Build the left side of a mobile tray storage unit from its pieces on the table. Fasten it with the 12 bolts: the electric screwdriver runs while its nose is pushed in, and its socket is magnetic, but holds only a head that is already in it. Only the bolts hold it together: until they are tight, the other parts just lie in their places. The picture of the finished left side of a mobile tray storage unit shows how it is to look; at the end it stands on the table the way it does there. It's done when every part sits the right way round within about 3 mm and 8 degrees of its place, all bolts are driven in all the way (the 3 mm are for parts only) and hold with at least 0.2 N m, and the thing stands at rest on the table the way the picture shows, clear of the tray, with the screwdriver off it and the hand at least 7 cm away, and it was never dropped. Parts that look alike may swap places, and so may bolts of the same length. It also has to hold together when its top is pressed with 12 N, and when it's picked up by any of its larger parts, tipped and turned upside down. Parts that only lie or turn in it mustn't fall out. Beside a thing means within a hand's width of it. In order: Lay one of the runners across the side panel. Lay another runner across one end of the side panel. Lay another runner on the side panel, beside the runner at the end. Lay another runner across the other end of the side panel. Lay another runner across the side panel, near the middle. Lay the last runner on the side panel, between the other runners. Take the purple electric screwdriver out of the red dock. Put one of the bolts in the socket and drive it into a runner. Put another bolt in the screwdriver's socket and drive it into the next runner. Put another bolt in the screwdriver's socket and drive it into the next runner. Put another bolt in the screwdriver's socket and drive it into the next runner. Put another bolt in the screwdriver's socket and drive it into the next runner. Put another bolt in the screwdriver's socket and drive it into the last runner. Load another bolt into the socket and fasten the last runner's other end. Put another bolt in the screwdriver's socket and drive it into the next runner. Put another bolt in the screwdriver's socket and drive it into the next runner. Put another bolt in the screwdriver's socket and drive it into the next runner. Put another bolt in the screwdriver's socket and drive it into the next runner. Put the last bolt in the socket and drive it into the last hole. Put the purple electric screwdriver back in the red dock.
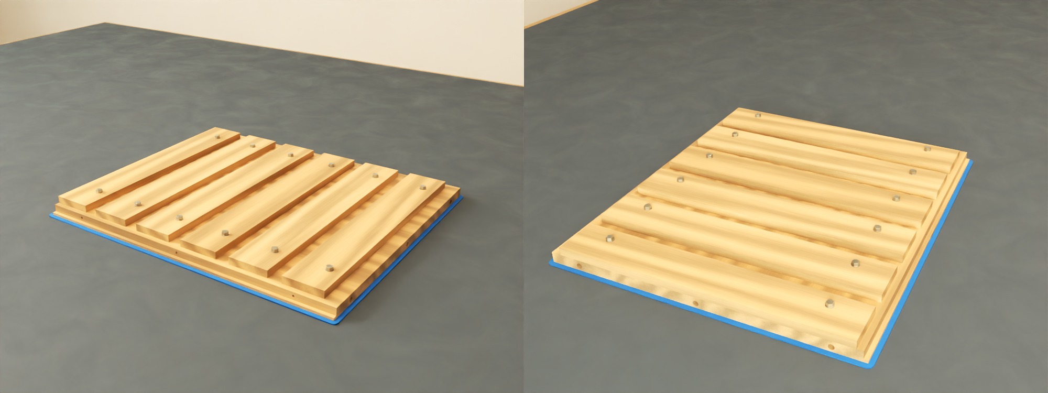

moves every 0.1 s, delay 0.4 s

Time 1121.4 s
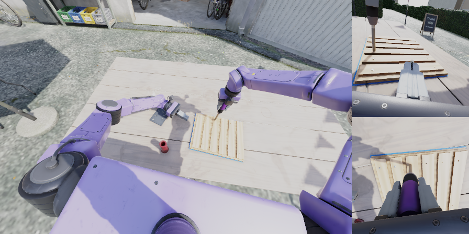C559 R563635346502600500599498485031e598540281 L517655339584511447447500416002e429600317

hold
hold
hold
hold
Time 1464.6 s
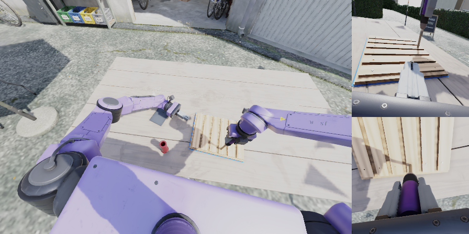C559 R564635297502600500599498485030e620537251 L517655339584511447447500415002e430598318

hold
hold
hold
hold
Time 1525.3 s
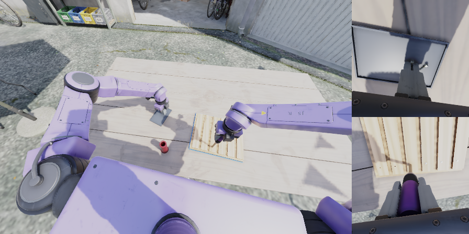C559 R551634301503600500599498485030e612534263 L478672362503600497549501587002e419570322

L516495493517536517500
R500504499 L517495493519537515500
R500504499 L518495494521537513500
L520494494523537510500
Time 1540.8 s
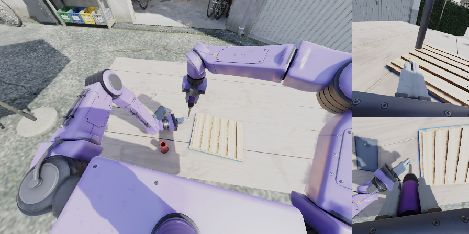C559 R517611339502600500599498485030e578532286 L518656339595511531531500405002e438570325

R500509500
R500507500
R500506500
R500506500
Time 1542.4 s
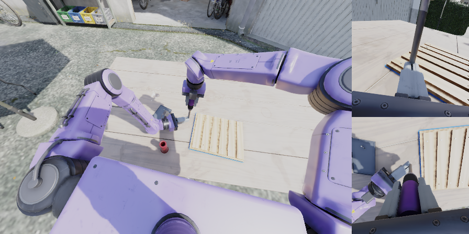C559 R517617340502600500599498485030e577535287 L518655339595511531531500405002e438569325

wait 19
L500500500500500500518
hold
hold
hold
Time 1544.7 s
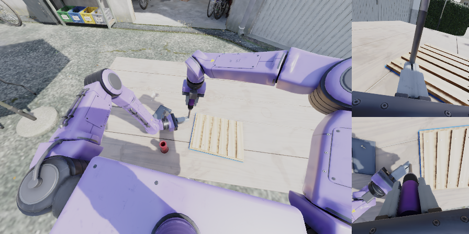C559 R517617340502600500599498485030e577535287 L518655339595511531531500405002e438570325

R500495499 L495499498
R501487498 L487498496500499501500
R505486491 L479499499499494505500
R512492479 L475502507496485512500
R520503465 L475505516492476519500
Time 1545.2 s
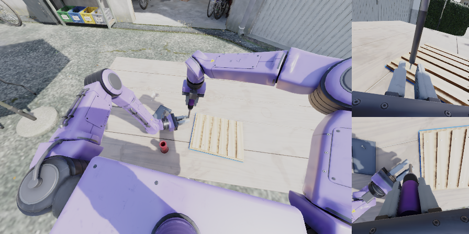C559 R517617340502600500599498485030e577535287 L518655339595511531531500405020e437570325

R526511456 L476508522487470523500
R529516452e535492478 L476509524484467524489
R529518451 L475510523481466524500
R528518451 L473510522479466523500
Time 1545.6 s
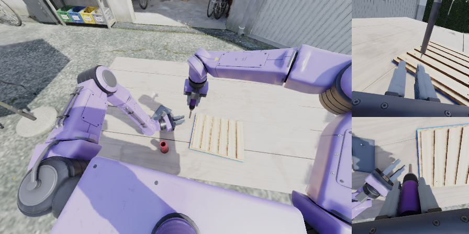C560 R520614335502600501599498485030e582532284 L511655341588522542543500410020e435564324

R527517452 L472510520477466521500
R525516456 L472509519475465518500e532464488
R522514462 L473508517473465515500
R516510471 L476506515474467512500
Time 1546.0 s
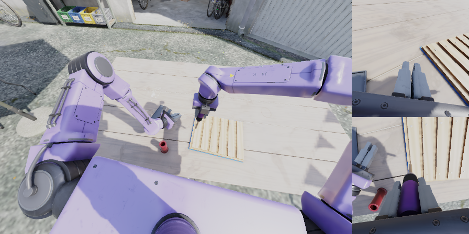C559 R529620319502600501599498485030e594529276 L503658349558553563573500432008e439552323

R510506481 L479505512476471509500e540475483
R506503488 L482504509478474506500
R503502493 L484504507480477504500e556484476
L490501508484480502500e546491480
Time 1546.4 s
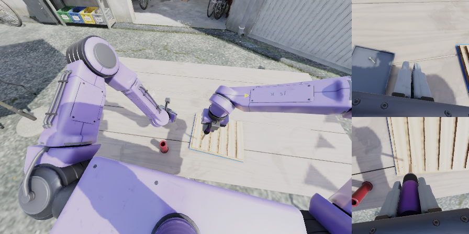C559 R537625306502600501599498485030e602529270 L494661355521578558594501465008e448541320

L493500509487484500500e514499495
L494500508488485500500
L491503505487485500500
L488504505484482499500
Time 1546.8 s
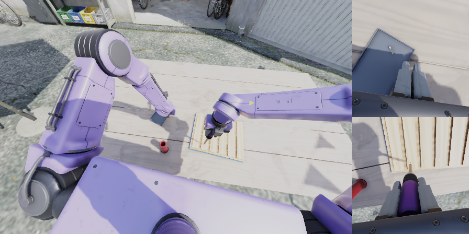C559 R539626303502600500599498485030e604529268 L488663358502591541600502492008e464535313

L485504507479476497500
L485503508476473495500
L486502508477474493500
L489502506482480494500
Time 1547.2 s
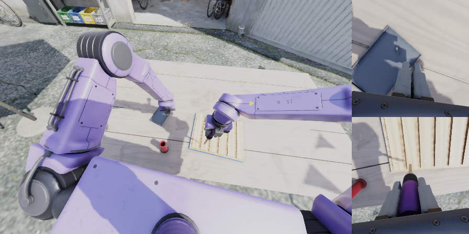C559 R539626303502600500599498485030e604530268 L486664361496596528600501509008e456538317

L493501505488486495500
L496500503493492497500
hold
hold
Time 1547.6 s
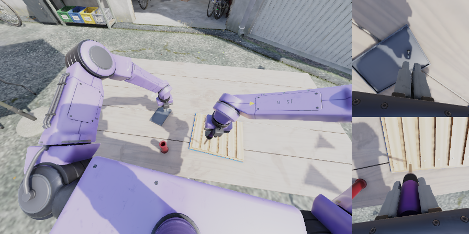C560 R539626303502600500599498485030e604530268 L481665364498600502593501538008e439549322

hold
hold
hold
hold
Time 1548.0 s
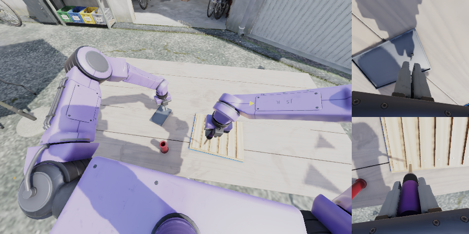C559 R539626303502600500599498485030e604530268 L480665365501600495590501544008e437552323

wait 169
R500500500 L500502500
R500502500 L500504500
R500505501 L500510499
R500509502 L500515500
R501511502 L500517500
R501510502 L500514500
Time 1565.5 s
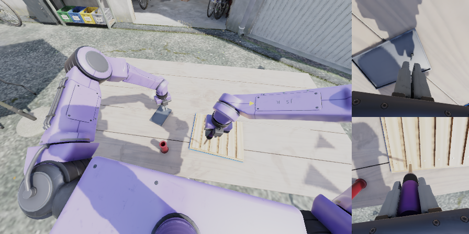C559 R539626303502600500599498485030e604530268 L480665365501600496590501544008e437552323

R500507501 L500510500
R499505500 L500506500
R499504499 L500505500
R500505499 L500503500500501500500
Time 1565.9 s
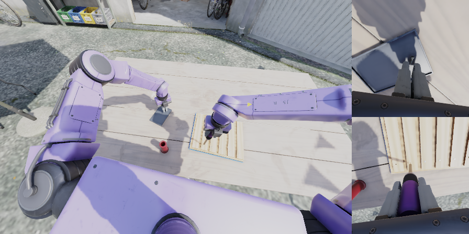C559 R539630303502600500599498485030e603531270 L480670365500600495590502544008e438556324

R500505500
R500505500
hold
R500500500
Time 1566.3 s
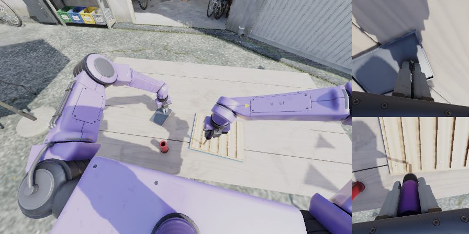C559 R539631304503600501599497485030e603532271 L480672365501600496590501544008e438557325

hold
hold
hold
hold
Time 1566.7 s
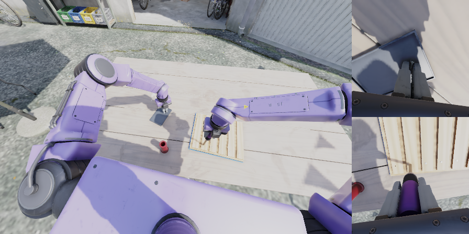C559 R539633304502600500599498485030e603532272 L480672365500600495590502543008e438557324

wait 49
L500501500500500500492
hold
R500500500
R500502500
R500504500
R500505500
R500506500
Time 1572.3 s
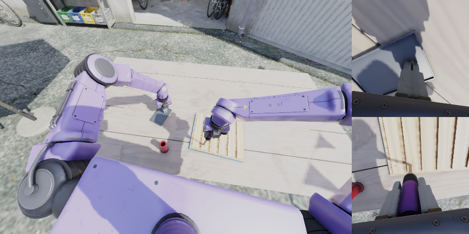C559 R539633304502600500599498485030e603532272 L480672365500600496590502543002e438557324

R500506500 L500496500500500500500
L500487499501501500500
L503482498506507502500
L509483495513516505500
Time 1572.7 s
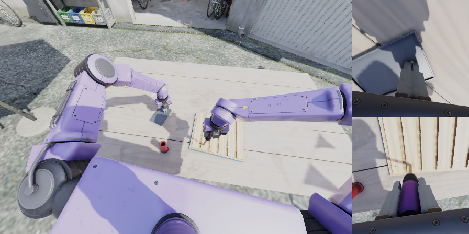C559 R539633304502600500599498485030e603533272 L480672365500600496590501543002e439557325

L515488492520524507500e537462489
L520492491526530507500
R501504500 L520494491525528505500
L516495492520523503500e565473473
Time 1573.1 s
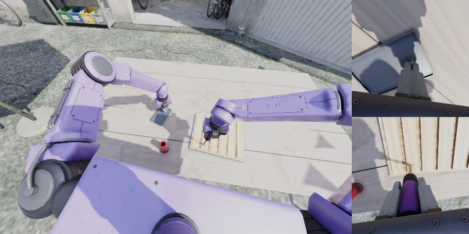C559 R539634304503600500599497485030e603533272 L481668365500600499592501540002e439552323

L512496494515517501500e555483474
L509497495512514500500
L508499494510513500500
L510499493512514499500
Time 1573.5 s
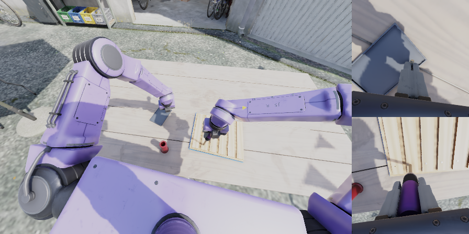C559 R539634304502600500599498485030e602533273 L487666362497596527600501509002e459540317

L515497493516518497500e454509521
L520494493520523495500e448515524
L525492492524528492500
R500504500 L529491489526531490500
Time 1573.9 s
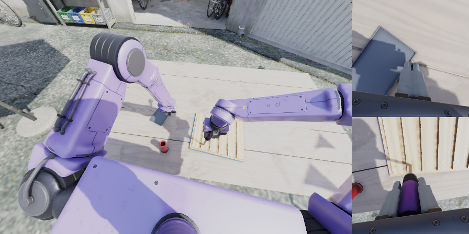C559 R539634304502600500599498485030e602533273 L490664359501591541600502492002e466537313

L532491485527533486500
R501504500 L533490483526534483500
L532490481524535480500
R500504500 L531490480522535479500e473537509
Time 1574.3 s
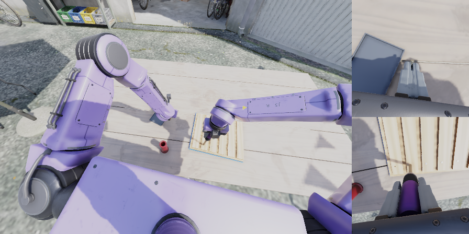C559 R539634304503600500599497485030e603533273 L496663356519580557594502467002e452543320

L529490478520535477500
L528489477518534476500
R501504500 L525490478515531477500e486536503
Re499499502 L520492480512527479500
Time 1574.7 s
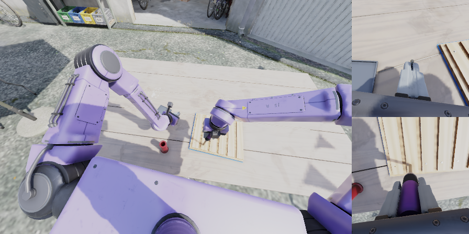C559 R539635304502600500599498485030e602533273 L506660350555555563575500434002e442554324

L514495485508520484500
L510496490505514489500
L505499495
L503499498501504497500
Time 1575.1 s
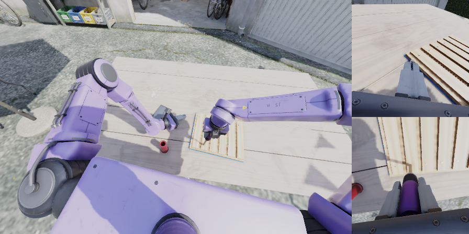C559 R539633304503600500599498485030e603533272 L515655342586525544546500411002e437564325

hold
R501504500
hold
hold
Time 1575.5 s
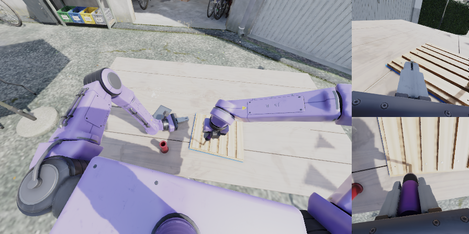C559 R539635304502600500599498485030e602533273 L518655339594511531531500405002e438569325

R500504500
hold
R500505500
hold
